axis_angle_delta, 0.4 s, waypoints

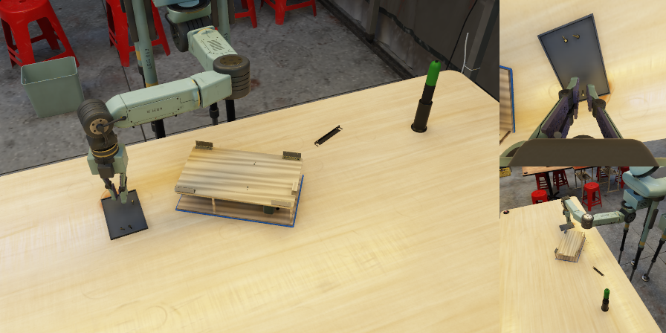R 669 -332 810, 0 0 -100, -27 -96 0, 12. Base. Camera 1618 -281 1713, -70 23 -68, 34 94 -3

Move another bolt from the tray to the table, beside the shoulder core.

position: -1.7 0.4 -3.0; rotation: -0.19 -0.31 0.93 0.2
